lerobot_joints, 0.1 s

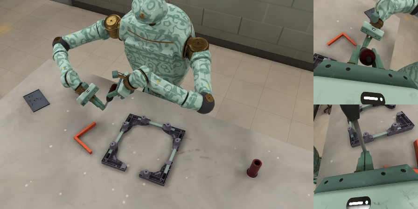R joints 82 55 -74 110 -81 58 -67, 503 -100 96, 0 81 -59, 100 -1 -1, 1. L joints 94 31 -61 112 113 -78 27, 504 -28 240, 11 -75 -65, -97 -24 10, 32. Torso joints 183. Base. Camera 1201 548 1134, -60 -30 -74, -44 90 0
{"right_j1.pos": 81.7, "right_j2.pos": 55.0, "right_j3.pos": -74.2, "right_j4.pos": 110.1, "right_j5.pos": -80.7, "right_j6.pos": 58.4, "right_j7.pos": -66.7, "right_grip.pos": 1, "left_j1.pos": 93.8, "left_j2.pos": 30.5, "left_j3.pos": -60.6, "left_j4.pos": 111.8, "left_j5.pos": 113.1, "left_j6.pos": -77.8, "left_j7.pos": 26.6, "left_grip.pos": 29, "t1.pos": 183.1, "forward.pos": 0.0, "left.pos": 0.0, "turn_left.pos": 0.0}

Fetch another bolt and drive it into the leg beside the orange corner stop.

{"right_j1.pos": 81.7, "right_j2.pos": 55.1, "right_j3.pos": -74.1, "right_j4.pos": 110.1, "right_j5.pos": -80.7, "right_j6.pos": 58.4, "right_j7.pos": -66.7, "right_grip.pos": 0, "left_j1.pos": 94.0, "left_j2.pos": 30.5, "left_j3.pos": -60.7, "left_j4.pos": 111.8, "left_j5.pos": 113.1, "left_j6.pos": -78.0, "left_j7.pos": 26.8, "left_grip.pos": 20, "t1.pos": 183.2, "forward.pos": 0.0, "left.pos": 0.0, "turn_left.pos": 0.0}
